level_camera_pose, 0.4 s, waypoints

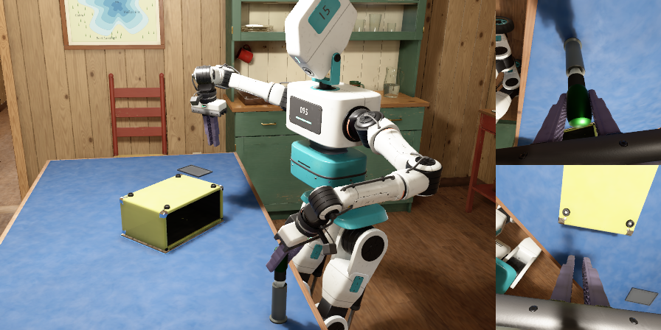R -121 533 1800, 10 98 15, -82 0 57, 15. L 86 665 1152, -36 84 41, -76 -1 -64, 38. Base. Camera 829, 0 33 95, 100 -1 0
R470633700510598515418500557015 L521666538464584541424499436038 B500500500

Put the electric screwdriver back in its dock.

L521667538464584542424500435066
